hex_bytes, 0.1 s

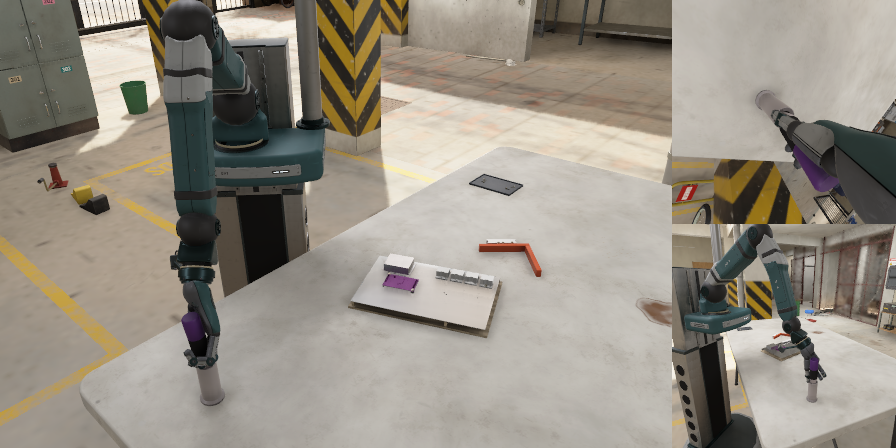R -317 675 770, -58 46 -68, 72 68 -16, 0, tips 73 89 82, 23 81 105, 5 63 97. Base. Camera 815, -2 48 88, 100 4 0

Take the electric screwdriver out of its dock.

7FE8137FD7F98217F7FFF8008008008008008008007E37D18008007FD
